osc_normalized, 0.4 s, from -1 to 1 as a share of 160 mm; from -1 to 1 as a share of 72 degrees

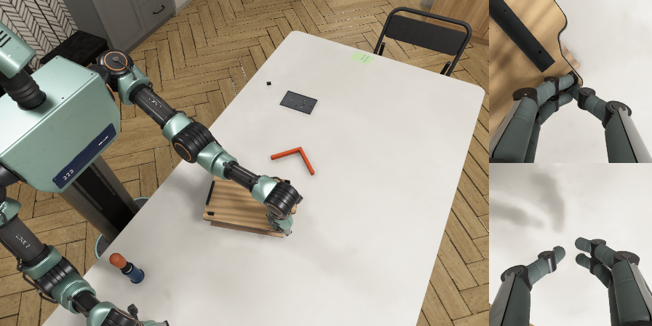R 533 -282 55, 14 7 -99, 44 89 13, 12, tips 0 -15 146, 12 14 146, -12 14 147. L 674 177 103, -5 10 -99, 92 -38 -8, 0, tips 0 6 145, 12 -4 146, -12 -4 146. Base. Camera 834 -207 1088, -32 45 -83, 86 52 -5

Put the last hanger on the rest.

[0.000, 0.000, 0.000, 0.000, 0.000, 0.000, 0.81, 0.000, 0.000, 0.000, 0.000, 0.000, 0.000, 0.000, 0.000, 0.000, 0.000, 0.000, 0.000, 0.000, 0.000, 0.000, 0.84, 0.000, 0.040, 0.000, 0.000, -0.053, 0.000, 0.000, -0.045, 0.000, 0.000, 0.000, 0.000]
